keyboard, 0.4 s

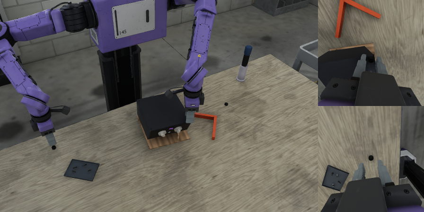R -423 860 730, 0 100 0, -49 0 87, 36. L 128 791 789, 0 100 0, -1 0 -100, 27. Base. Camera 919, 1 68 73, 100 -1 0

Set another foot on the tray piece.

L> d6 r21 w1
